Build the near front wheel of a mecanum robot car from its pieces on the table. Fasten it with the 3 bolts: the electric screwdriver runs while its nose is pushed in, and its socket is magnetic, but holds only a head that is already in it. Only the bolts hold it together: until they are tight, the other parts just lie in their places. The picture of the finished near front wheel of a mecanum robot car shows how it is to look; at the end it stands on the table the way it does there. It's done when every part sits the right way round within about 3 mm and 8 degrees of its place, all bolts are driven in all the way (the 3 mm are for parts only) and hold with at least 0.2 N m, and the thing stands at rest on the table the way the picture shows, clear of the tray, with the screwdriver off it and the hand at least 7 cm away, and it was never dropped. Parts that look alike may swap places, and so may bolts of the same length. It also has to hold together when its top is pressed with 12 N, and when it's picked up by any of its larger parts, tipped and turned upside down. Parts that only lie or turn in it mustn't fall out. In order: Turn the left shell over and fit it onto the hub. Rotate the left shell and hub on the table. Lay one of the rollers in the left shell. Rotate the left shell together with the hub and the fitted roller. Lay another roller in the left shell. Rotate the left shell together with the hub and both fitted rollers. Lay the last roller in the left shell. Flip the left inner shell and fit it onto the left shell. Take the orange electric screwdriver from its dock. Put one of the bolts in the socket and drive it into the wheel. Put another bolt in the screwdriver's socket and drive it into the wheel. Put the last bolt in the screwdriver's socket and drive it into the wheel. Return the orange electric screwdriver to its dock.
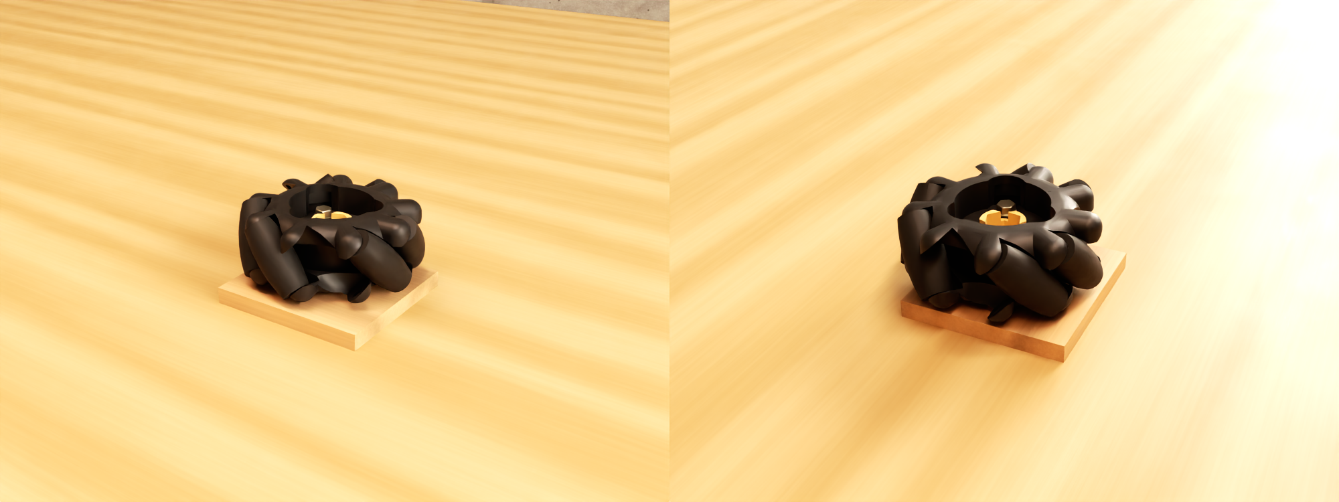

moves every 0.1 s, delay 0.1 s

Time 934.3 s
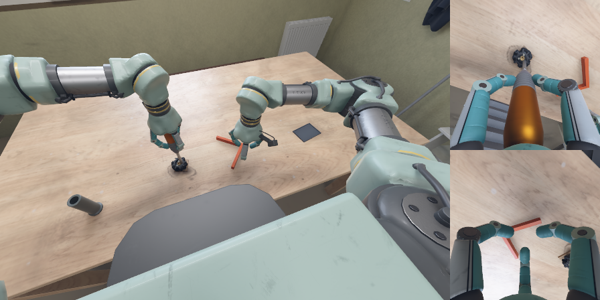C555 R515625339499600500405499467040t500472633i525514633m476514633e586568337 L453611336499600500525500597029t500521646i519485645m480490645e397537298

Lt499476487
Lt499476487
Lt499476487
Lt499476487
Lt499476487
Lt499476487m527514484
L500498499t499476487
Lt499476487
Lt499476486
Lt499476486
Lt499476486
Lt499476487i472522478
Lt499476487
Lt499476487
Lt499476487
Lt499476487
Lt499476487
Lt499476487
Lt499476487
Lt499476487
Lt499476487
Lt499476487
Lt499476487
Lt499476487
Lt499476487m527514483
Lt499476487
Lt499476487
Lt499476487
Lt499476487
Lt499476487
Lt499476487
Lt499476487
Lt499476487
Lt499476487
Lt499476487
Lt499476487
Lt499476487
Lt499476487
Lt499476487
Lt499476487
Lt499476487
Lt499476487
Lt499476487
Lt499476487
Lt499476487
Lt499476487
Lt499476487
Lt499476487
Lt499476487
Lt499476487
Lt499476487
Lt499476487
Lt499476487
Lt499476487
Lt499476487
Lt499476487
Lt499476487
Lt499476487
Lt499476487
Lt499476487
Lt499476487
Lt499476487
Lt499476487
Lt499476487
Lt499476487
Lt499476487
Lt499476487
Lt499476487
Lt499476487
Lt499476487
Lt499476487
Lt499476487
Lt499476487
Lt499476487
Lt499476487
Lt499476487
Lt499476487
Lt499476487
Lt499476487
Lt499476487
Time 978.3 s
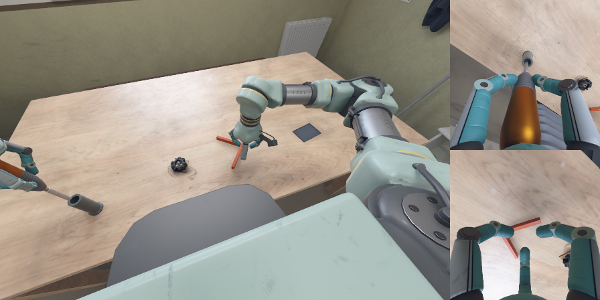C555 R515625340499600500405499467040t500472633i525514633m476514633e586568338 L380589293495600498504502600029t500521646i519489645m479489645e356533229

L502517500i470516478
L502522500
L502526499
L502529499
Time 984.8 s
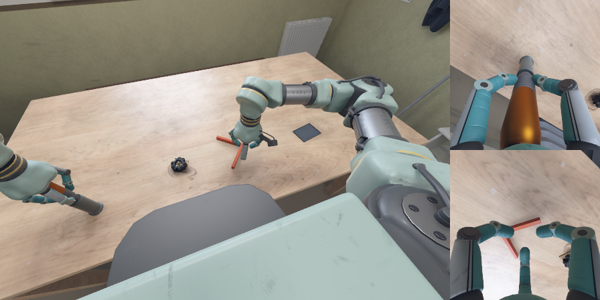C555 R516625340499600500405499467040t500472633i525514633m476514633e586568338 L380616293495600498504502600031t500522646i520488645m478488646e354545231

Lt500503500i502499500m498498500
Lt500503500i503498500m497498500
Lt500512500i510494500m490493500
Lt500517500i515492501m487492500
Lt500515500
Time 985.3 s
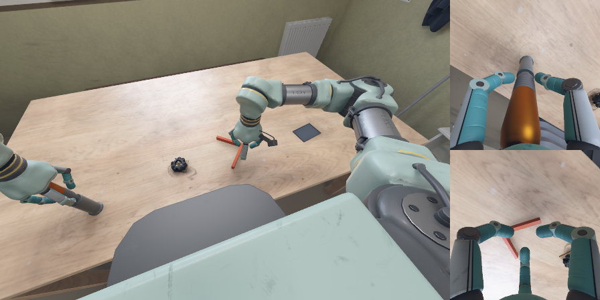C555 R515625340499600500405499467040t500472633i525514633m476514633e586568338 L380616293495600498504502600047t500531646i526484646m471484646e354545231

Lm494496500
hold
hold
Lt500501500
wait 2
L500495499
L501489499
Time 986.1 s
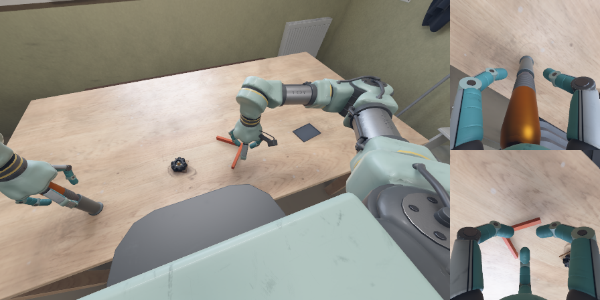C555 R515625340499600500405499467040t500472633i525514633m476514633e586568338 L380616293495600498504502600069t500543646i537479646m463479646e354545231

L501477500
L501464500
L500454500
L500448499
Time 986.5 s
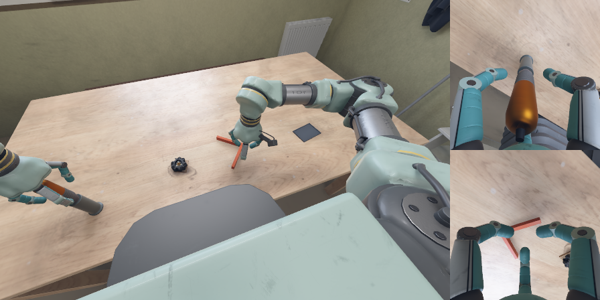C555 R515625340499600500405499467040t500472633i525514633m476514633e586568338 L380611293495600498504502600069t500543646i537479646m463479646e354543231

L501446499
L501445499
L501447499
L501449499
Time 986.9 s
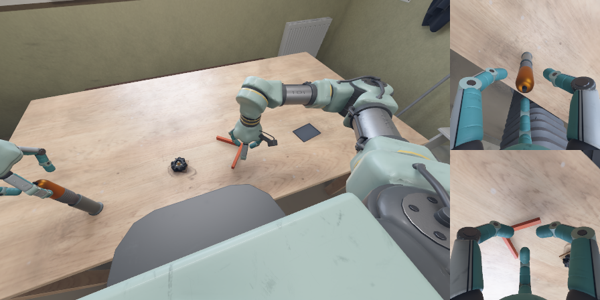C555 R515625340499600500405499467040t500472633i525514633m476514633e586568338 L380594293495600499504502600069t500543646i537479646m463479646e355536229

L501457499
L501468499
L501481499
hold
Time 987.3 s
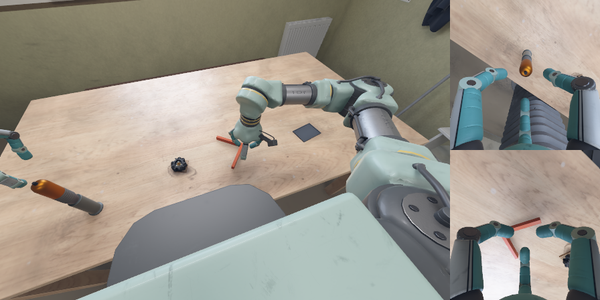C555 R515625340499600500405499467040t500472633i525514633m476514633e586568338 L380579293495600499504502600069t500543646i537479646m463479646e356530230

L500496499
hold
hold
hold
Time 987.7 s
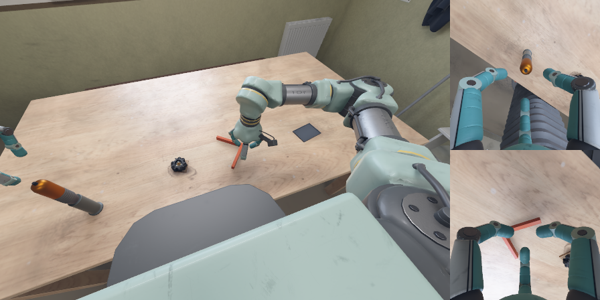C555 R515625340499600500405499467040t500472633i525514633m476514633e586568338 L380577293495600498504502600069t500543646i537479646m463479646e357529230

hold
hold
hold
hold
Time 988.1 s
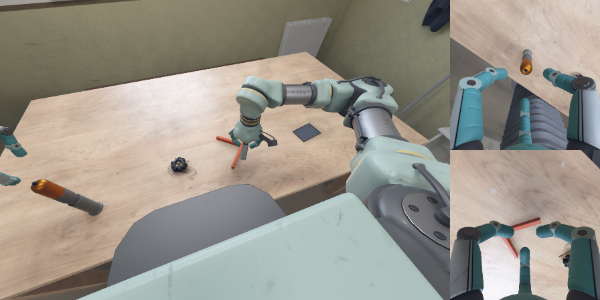C555 R515625340499600500405499467040t500472633i525514633m476514633e586568338 L380577293495600498504502600069t500543646i537479646m463479646e357529230

hold
hold
hold
hold
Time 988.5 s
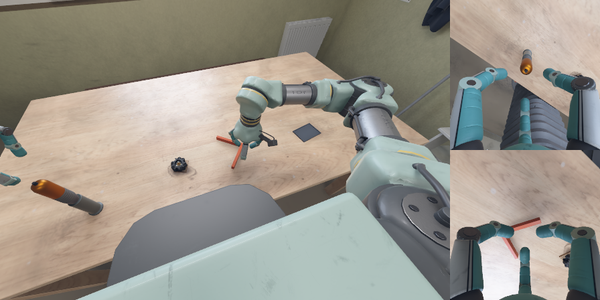C555 R515625340499600500405499467040t500472633i525514633m476514633e586568338 L380577293495600498504502600069t500543646i537479646m463479646e357529230

done
